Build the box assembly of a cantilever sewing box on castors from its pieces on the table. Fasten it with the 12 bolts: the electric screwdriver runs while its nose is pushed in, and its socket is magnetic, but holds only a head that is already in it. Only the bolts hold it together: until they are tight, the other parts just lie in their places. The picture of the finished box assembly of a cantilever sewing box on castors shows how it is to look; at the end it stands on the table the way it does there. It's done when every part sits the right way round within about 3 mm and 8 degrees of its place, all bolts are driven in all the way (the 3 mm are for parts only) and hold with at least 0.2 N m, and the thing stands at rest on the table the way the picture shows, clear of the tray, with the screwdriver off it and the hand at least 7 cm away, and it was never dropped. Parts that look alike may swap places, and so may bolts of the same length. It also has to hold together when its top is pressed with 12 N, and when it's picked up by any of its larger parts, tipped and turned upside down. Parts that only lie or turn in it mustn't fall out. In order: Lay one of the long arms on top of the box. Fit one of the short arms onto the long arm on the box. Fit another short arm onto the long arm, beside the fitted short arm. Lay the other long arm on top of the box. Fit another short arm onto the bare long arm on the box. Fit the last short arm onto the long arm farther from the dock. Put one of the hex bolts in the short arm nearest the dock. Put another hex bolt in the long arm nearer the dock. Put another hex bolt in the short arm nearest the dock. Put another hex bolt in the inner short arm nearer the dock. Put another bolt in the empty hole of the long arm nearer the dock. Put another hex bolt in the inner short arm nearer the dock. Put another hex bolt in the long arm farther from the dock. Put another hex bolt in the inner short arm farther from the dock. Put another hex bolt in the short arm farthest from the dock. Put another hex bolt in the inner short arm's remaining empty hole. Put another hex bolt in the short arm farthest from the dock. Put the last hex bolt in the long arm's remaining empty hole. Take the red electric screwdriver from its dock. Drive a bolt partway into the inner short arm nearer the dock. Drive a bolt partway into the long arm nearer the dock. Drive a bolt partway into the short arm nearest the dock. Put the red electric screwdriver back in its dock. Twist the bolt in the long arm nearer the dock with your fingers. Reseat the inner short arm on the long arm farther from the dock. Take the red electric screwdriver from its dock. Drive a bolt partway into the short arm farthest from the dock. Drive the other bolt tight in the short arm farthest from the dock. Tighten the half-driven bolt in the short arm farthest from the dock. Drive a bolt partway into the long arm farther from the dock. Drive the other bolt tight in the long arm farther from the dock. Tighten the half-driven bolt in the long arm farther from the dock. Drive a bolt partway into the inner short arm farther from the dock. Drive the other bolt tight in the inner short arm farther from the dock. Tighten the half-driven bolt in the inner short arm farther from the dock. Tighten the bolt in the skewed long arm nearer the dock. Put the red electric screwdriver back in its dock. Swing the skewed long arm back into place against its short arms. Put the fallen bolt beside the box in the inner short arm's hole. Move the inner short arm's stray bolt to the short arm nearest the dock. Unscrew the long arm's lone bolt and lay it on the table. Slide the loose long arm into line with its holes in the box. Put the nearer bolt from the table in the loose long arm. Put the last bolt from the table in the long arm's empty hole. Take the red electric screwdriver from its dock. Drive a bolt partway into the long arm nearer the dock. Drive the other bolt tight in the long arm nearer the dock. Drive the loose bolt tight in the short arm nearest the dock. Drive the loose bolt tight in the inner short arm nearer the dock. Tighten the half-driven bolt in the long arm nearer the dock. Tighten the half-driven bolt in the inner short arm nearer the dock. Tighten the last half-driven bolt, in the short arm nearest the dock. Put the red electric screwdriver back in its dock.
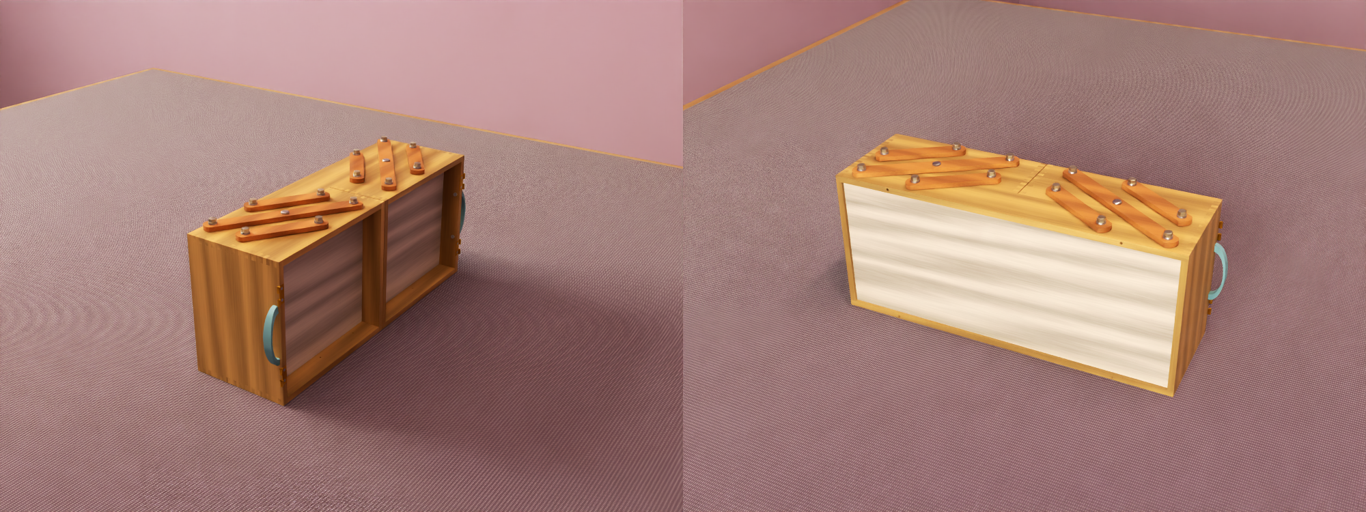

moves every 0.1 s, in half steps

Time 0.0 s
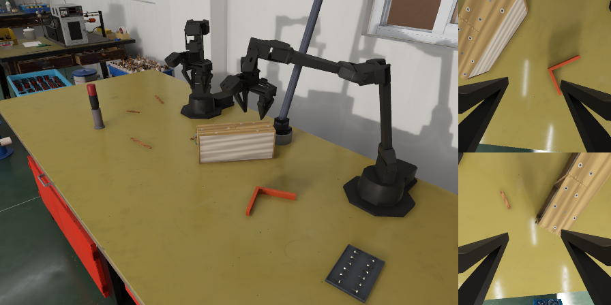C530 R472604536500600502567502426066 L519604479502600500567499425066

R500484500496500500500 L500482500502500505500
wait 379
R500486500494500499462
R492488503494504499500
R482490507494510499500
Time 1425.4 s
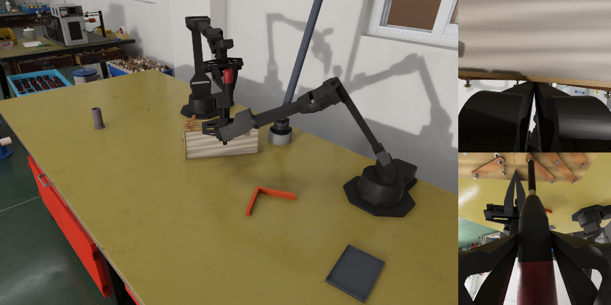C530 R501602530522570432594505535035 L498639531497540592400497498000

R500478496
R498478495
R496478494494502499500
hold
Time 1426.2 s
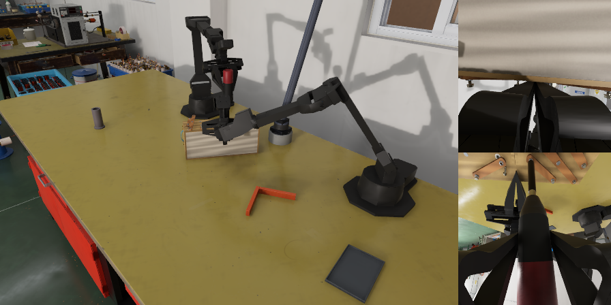C530 R501603530521570432594505535035 L498639531497540592400497498000

hold
R508478497
hold
R506480496
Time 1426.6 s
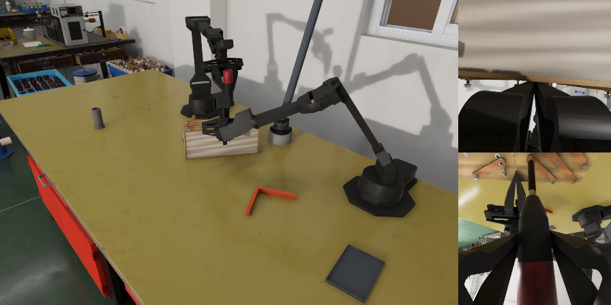C530 R501603530521570432594505535035 L498639531497540592400497498000

hold
hold
hold
hold
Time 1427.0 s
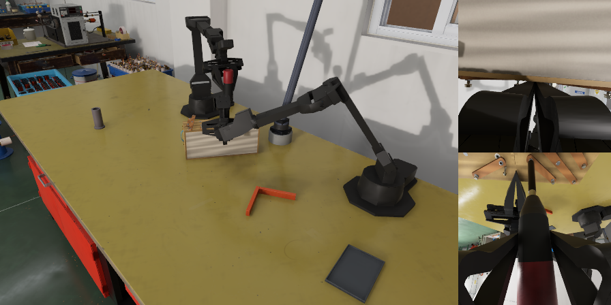C530 R501603530522570432594505535035 L498639531497540592400497498000

hold
hold
hold
hold
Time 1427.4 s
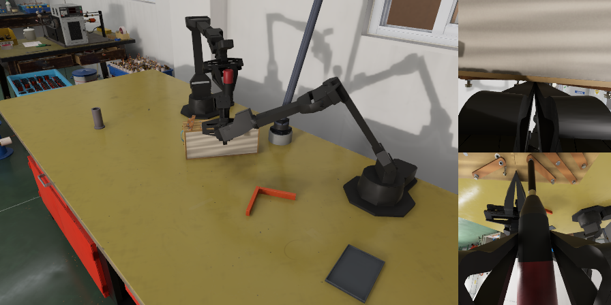C530 R501603530522570432594505535035 L498639531497540592400497498000

hold
hold
hold
hold
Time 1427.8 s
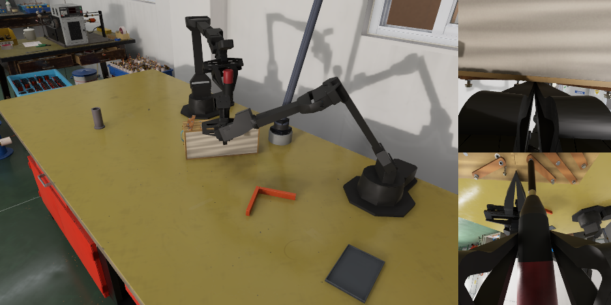C530 R501603530522570432594505535035 L498639531497540592400497498000

hold
hold
hold
hold
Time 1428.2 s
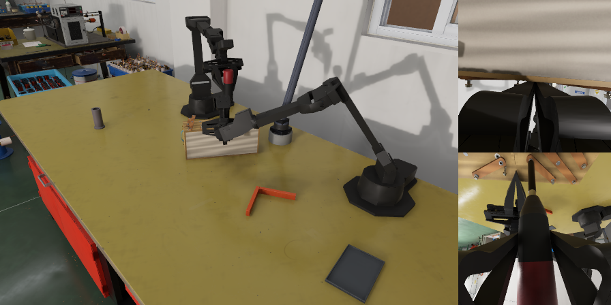C530 R501603530522570432594505535035 L498639531497540592400497498000

hold
hold
hold
hold
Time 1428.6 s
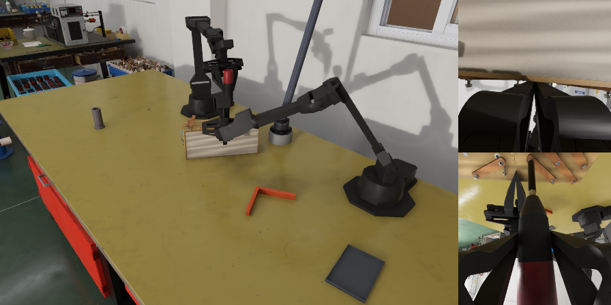C530 R501603530522570432594505535035 L498639531497540592400497498000

hold
hold
hold
hold
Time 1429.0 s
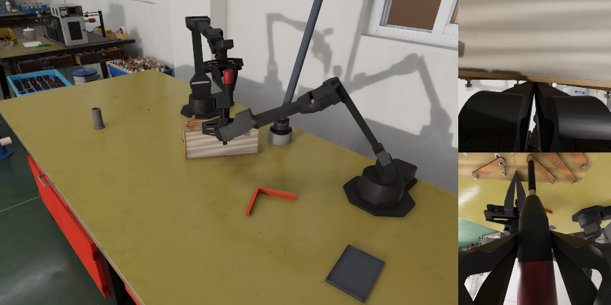C530 R501603530522570432594505535035 L498639531497540592400497498000

hold
hold
hold
hold
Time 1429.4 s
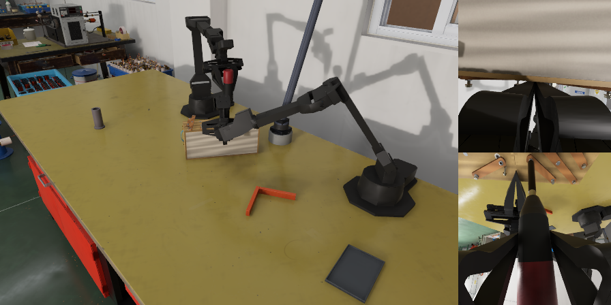C530 R501603530522570432594505535035 L498639531497540592400497498000

hold
hold
hold
hold
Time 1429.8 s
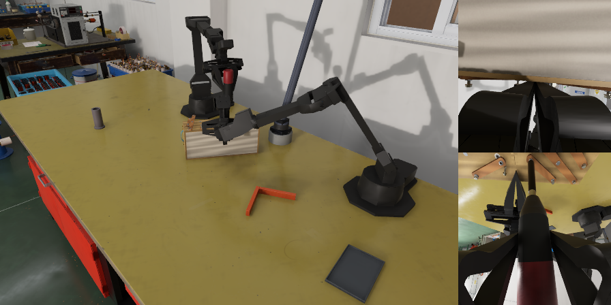C530 R501603530522570432594505535035 L498639531497540592400497498000

R502480495495500498500
R499482493
R496486494496502498500
R496494494500502500500
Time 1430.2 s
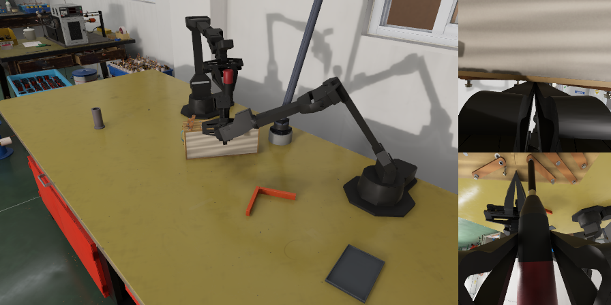C530 R501603530522570432594505535035 L498639531497540592400497498000

R498504495502502501500
R502512496504500502500
R503512499504500502500
R503510499504500502500
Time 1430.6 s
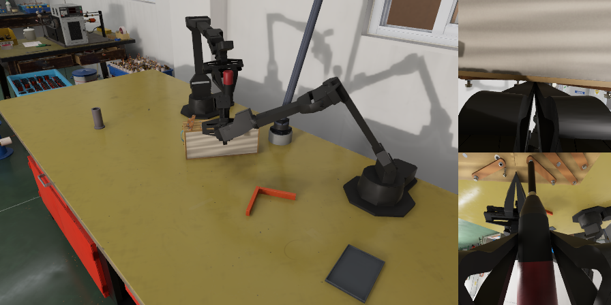C530 R501604530521570432594505535035 L498639531497540592400497498000

R502510501
R502512501
hold
R501512503504500502500
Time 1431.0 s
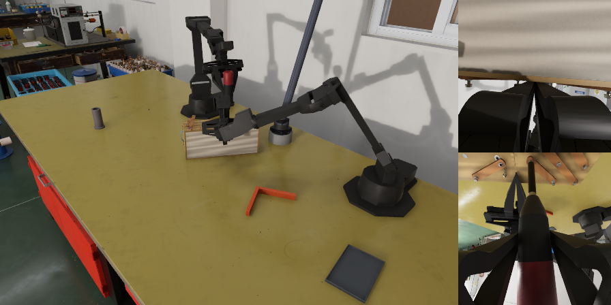C530 R501604530521571432594505534035 L498639531497540592400497498000

hold
hold
hold
hold
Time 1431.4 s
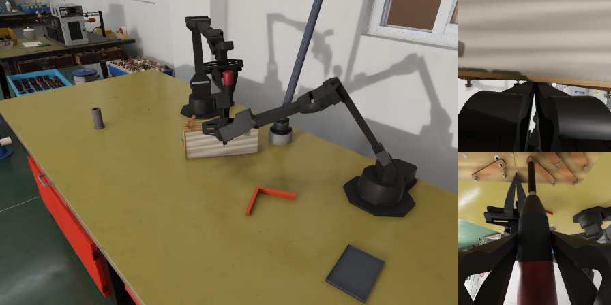C530 R501604530521571432594505534035 L498639531497540592400497498000

R502512501
hold
hold
hold
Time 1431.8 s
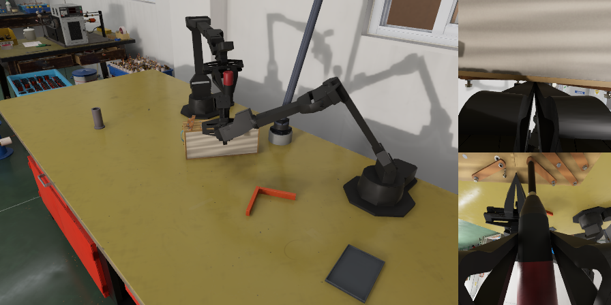C530 R501604530521571433594505534035 L498639531497540592400497498000

R499512502
hold
R499496502500498500500
R498478504495500498500
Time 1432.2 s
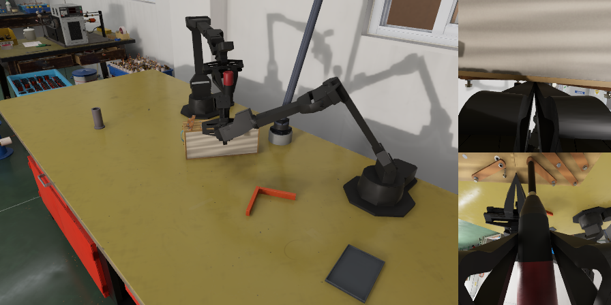C530 R501604530521571433594505535035 L498639531497540592400497498000

R498470504493500497500
R497466503491500496500
hold
R497468501
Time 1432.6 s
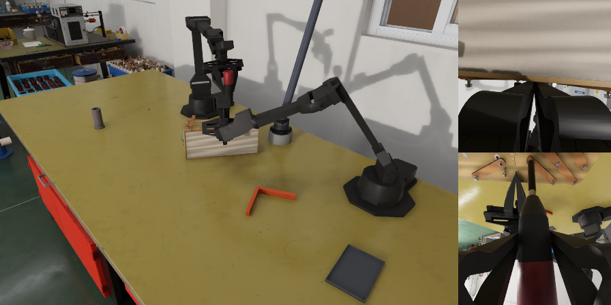C530 R501603530522570432594505535035 L498639531497540592400497498000

hold
hold
hold
hold
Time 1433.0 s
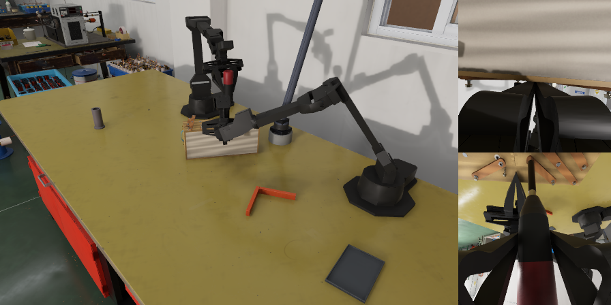C530 R501603530522570432594505535035 L498639531497540592400497498000

hold
hold
hold
hold
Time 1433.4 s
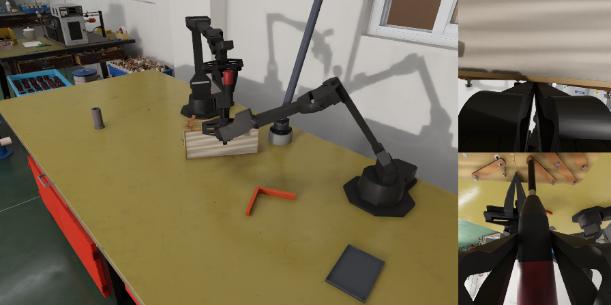C530 R501603530522570432594505535035 L498639531497540592400497498000

R498458499488500497500
R499448497486500496500
R500438496485500495500
R501430494
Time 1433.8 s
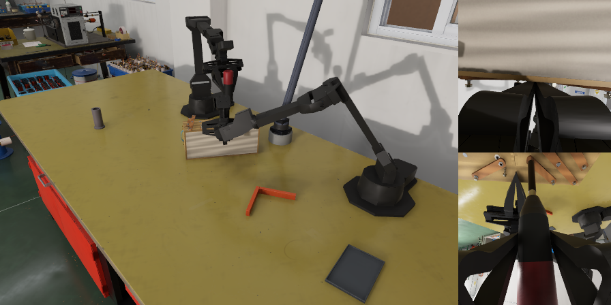C530 R501603530522570432594505535035 L498639531497540592400497498000

R500424496
R502424496
R500434500
R500440500488500497500
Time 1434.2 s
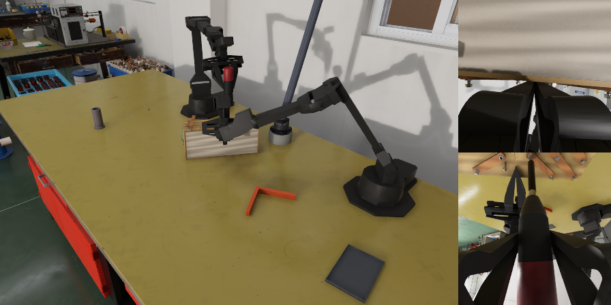C530 R501600530522570432594505535035 L498639531497540592400497498000

hold
hold
hold
hold
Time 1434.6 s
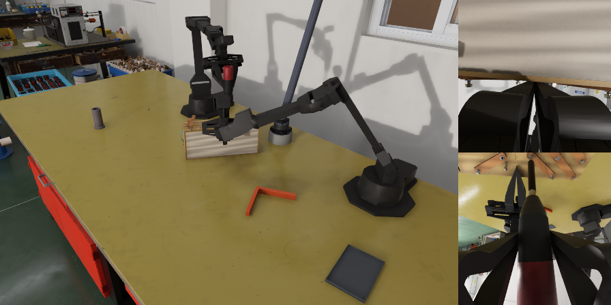C530 R501599530521570432594505535035 L498639531497540592400497498000

hold
hold
hold
hold
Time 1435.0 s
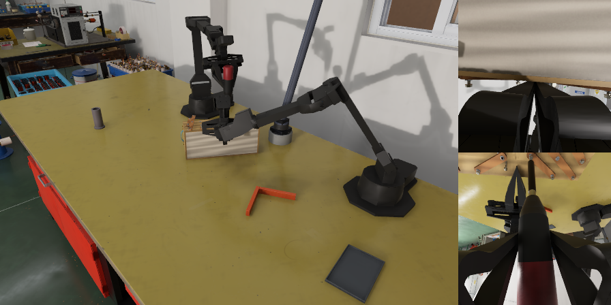C530 R501599530521570432594505535035 L498639531497540592400497498000

hold
hold
hold
hold
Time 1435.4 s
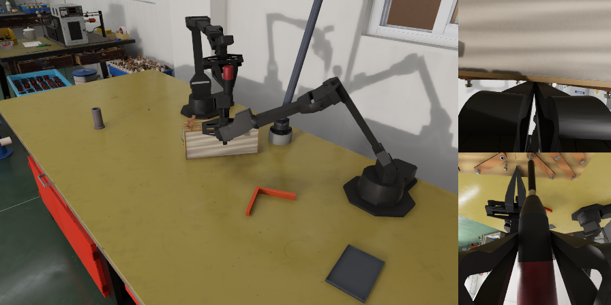C530 R501599530521570432594505535035 L498639531497540592400497498000

hold
hold
hold
hold
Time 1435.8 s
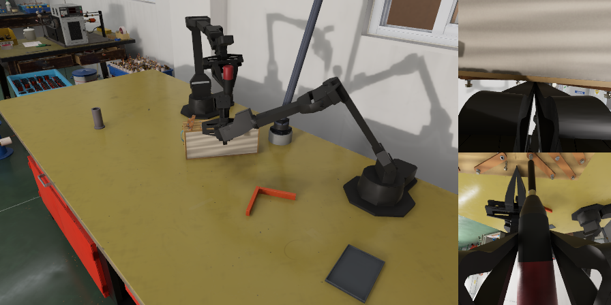C530 R501599530521570432594505535035 L498639531497540592400497498000

hold
hold
hold
hold
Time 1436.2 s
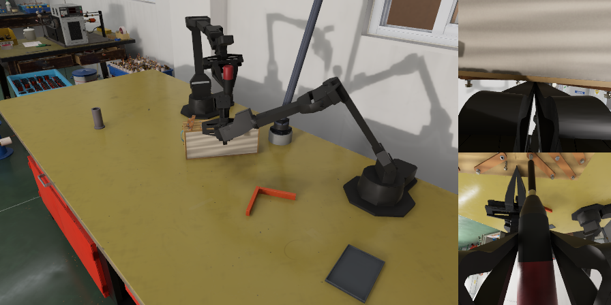C530 R501599530521570432594505535035 L498639531497540592400497498000

hold
hold
hold
hold
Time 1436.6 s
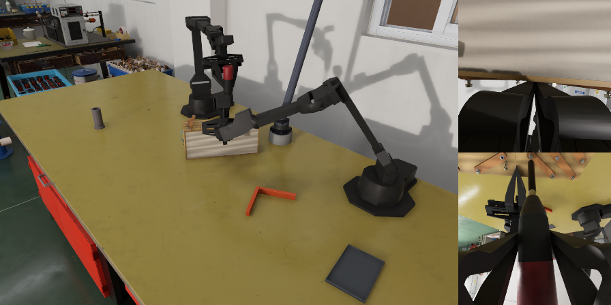C530 R501599530521570432594505535035 L498639531497540592400497498000

hold
hold
hold
R501452498
